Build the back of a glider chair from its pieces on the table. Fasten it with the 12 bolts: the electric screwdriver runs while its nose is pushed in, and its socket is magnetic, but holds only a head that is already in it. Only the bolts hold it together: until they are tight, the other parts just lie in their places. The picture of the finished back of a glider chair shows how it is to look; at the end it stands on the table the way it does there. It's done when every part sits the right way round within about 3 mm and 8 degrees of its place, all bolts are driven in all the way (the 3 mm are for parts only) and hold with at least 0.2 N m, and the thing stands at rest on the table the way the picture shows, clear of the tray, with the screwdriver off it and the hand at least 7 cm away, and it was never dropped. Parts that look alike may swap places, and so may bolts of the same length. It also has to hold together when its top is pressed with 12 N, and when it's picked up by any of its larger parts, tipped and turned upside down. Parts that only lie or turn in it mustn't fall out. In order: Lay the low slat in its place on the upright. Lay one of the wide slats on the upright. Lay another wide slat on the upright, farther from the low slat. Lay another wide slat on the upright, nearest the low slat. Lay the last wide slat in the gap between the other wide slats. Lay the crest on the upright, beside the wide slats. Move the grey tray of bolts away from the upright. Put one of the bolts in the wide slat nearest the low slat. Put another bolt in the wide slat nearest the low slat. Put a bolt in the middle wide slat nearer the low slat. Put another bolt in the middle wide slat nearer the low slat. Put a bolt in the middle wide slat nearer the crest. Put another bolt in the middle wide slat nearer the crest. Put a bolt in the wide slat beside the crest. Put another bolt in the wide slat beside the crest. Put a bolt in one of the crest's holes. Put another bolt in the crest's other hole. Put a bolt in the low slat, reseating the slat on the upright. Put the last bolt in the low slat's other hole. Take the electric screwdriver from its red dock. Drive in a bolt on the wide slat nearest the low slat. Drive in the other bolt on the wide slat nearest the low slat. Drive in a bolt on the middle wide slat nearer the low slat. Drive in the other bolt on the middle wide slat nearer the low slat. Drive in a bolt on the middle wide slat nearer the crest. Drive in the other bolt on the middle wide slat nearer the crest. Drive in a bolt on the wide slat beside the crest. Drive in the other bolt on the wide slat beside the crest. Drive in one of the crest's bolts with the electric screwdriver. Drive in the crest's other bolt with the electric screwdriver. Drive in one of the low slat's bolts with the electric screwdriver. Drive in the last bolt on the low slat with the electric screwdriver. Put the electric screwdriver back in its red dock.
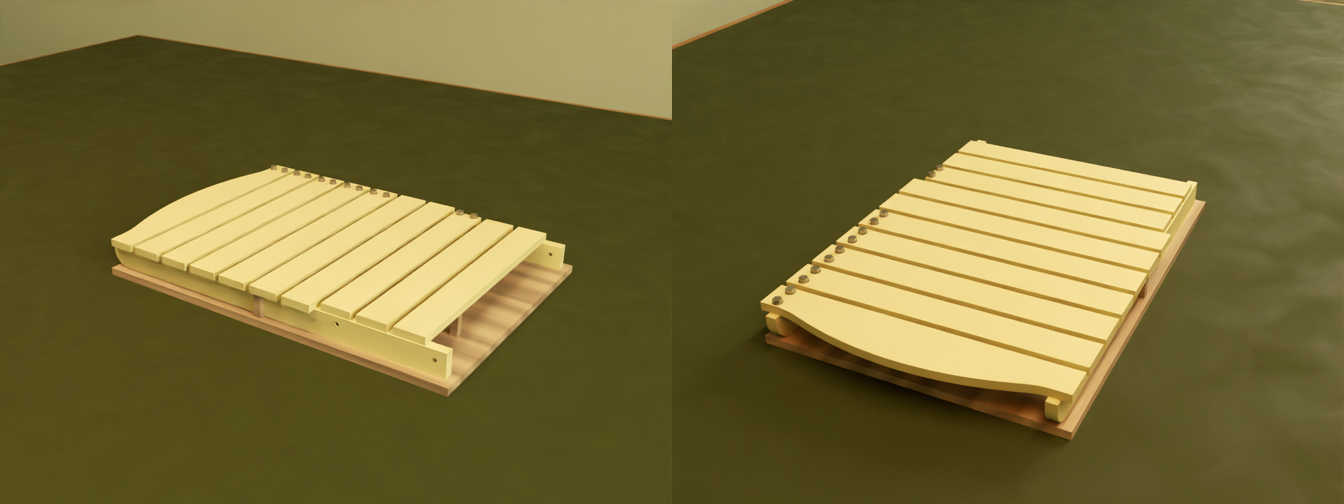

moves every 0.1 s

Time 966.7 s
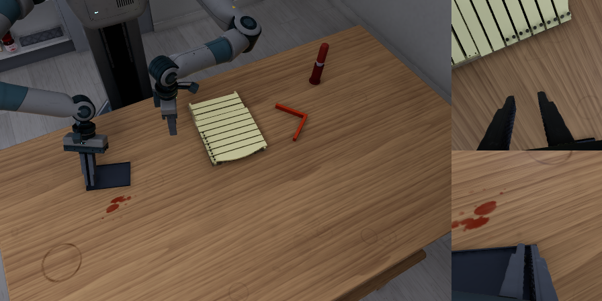C555 R393777404497587450400500507008e324674426 L461757449500600500513500401036e520701509

R500501500500503500500
R500503500500505500500
R500505500500507500500
R500505500500506500500
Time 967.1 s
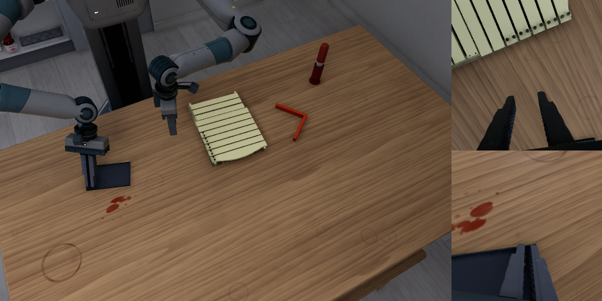C555 R393779404494587451401500513008e326675426 L461757449500600500513500401036e520701509

R500504501
R500503501
hold
hold
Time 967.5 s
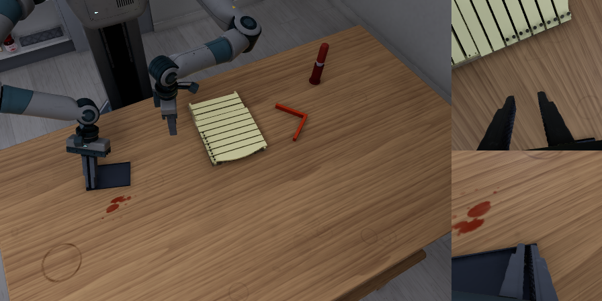C555 R393780404493587451401500515008e327677426 L461757449500600500513500401036e520701509

R500500501500500500497
hold
hold
R500499501500501500497
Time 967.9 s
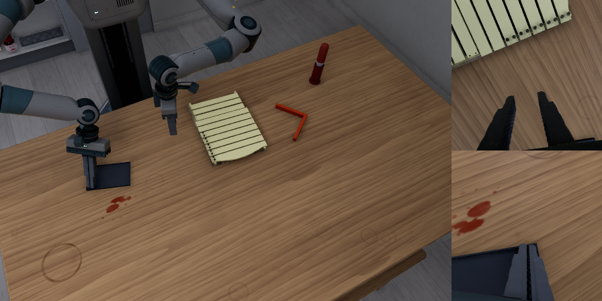C555 R393780404493587451401500515002e327677426 L461757449500600500513500401036e520701509

hold
hold
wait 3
R501498501
R501496501
